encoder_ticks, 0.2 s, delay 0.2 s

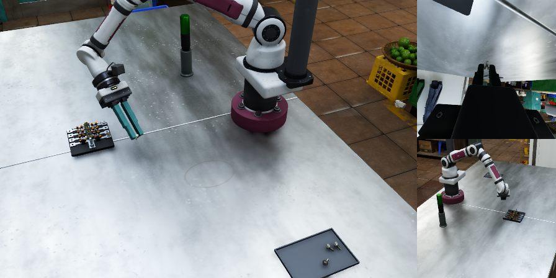R joints 18 57 83 12 93 1, 387 35 71, -24 72 -65, -94 -35 -4, 11. Camera 518 875 728, -29 -72 -63, -93 37 0
2249,2701,2997,2180,3107,2058,11

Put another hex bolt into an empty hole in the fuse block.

2423,2782,2963,2362,3107,2070,0
